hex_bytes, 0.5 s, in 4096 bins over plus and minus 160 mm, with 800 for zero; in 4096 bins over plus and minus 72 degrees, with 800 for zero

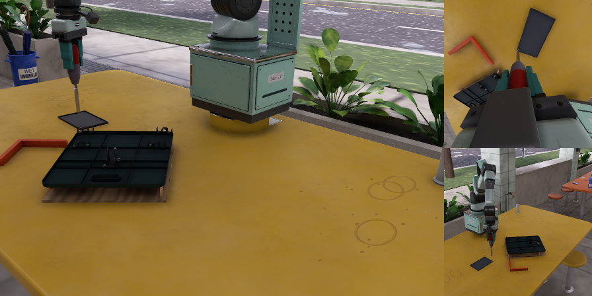R -416 277 1244, -1 100 1, 29 0 96, 35. Camera 479, 1 39 92, 100 -2 0

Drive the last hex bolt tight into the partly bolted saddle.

85182787E8077FF7FDBAC
